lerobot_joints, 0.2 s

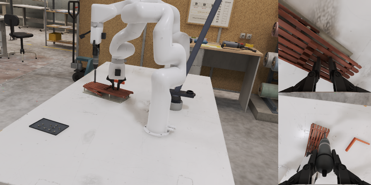R joints 47 13 -22 97 6 71 18, 535 -80 259, -1 1 -100, 10 -100 -1, 35. L joints 38 13 10 129 -4 37 -18, 373 -13 73, 1 0 -100, -93 -38 0, 20. Camera -16 1429 593, 15 -93 -35, -97 -20 10
{"right_j1.pos": 47.4, "right_j2.pos": 13.1, "right_j3.pos": -22.4, "right_j4.pos": 96.8, "right_j5.pos": 5.9, "right_j6.pos": 71.4, "right_j7.pos": 17.9, "right_grip.pos": 40, "left_j1.pos": 38.1, "left_j2.pos": 12.9, "left_j3.pos": 9.6, "left_j4.pos": 129.5, "left_j5.pos": -3.7, "left_j6.pos": 37.4, "left_j7.pos": -17.5, "left_grip.pos": 23}

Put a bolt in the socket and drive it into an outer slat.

{"right_j1.pos": 47.4, "right_j2.pos": 12.8, "right_j3.pos": -22.4, "right_j4.pos": 97.3, "right_j5.pos": 5.9, "right_j6.pos": 70.9, "right_j7.pos": 17.9, "right_grip.pos": 22, "left_j1.pos": 38.1, "left_j2.pos": 13.5, "left_j3.pos": 9.5, "left_j4.pos": 130.0, "left_j5.pos": -4.0, "left_j6.pos": 36.8, "left_j7.pos": -17.3, "left_grip.pos": 22}
